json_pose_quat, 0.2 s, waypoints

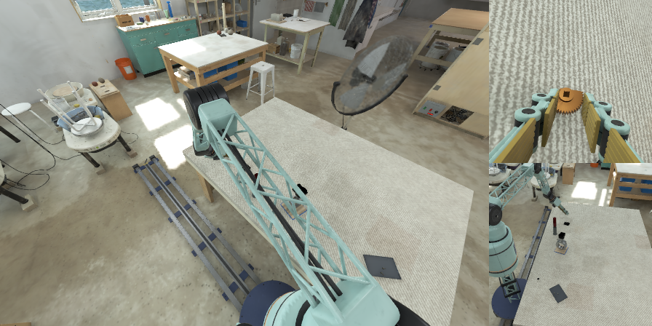R 890 520 66, 60 -28 -75, 9 -91 41, 35. Base. Head 12 50. Camera 55 226 1014, 63 13 -77, 21 -98 0
{"arm": {"position": [0.890, 0.520, 0.066], "rotation": [0.188, 0.929, 0.109, 0.299], "gripper": 0.035}, "base": [0.000, 0.000, 0.000], "head": [0.210, 0.874]}

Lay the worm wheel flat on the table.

{"arm": {"position": [0.898, 0.532, 0.063], "rotation": [0.138, 0.936, 0.052, 0.318], "gripper": 0.025}}
